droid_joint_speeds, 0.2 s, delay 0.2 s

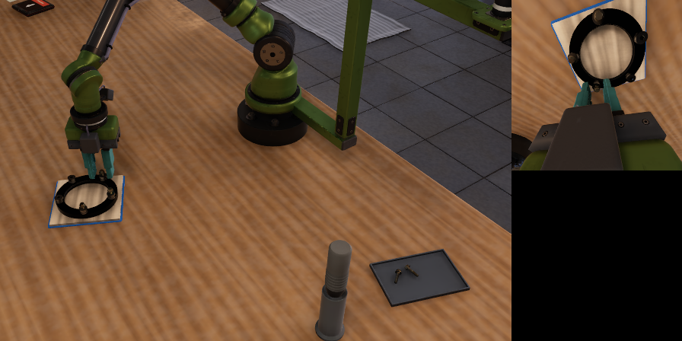R joints 41 44 52 104 -60 63 -45, 424 -20 43, 1 0 -100, 85 -53 1, 26. Camera 685 932 802, -44 -64 -63, -83 56 0

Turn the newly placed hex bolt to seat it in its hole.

[0.00, 0.00, 0.00, 0.01, 0.00, -0.01, 0.01, 0.91]
